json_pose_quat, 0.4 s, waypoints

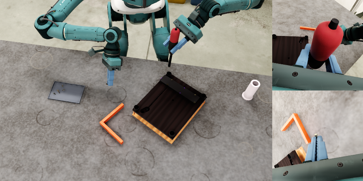R 496 -185 838, 55 -14 -82, -81 -32 -49, 2. L 473 62 1016, 44 -75 -50, -86 -51 1, 34. Base. Camera 1181 -144 1830, -54 6 -84, 10 100 0
{"right": {"position": [0.496, -0.185, 0.838], "rotation": [0.113, -0.763, 0.574, -0.275], "gripper": 0.002}, "left": {"position": [0.473, 0.062, 1.016], "rotation": [0.253, 0.751, -0.428, 0.434], "gripper": 0.034}, "base": [0.000, 0.000, 0.000]}

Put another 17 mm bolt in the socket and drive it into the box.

{"right": {"position": [0.488, -0.118, 0.850], "rotation": [0.070, -0.847, 0.350, -0.394], "gripper": 0.000}, "left": {"position": [0.492, -0.010, 1.038], "rotation": [0.252, 0.751, -0.428, 0.434], "gripper": 0.010}}
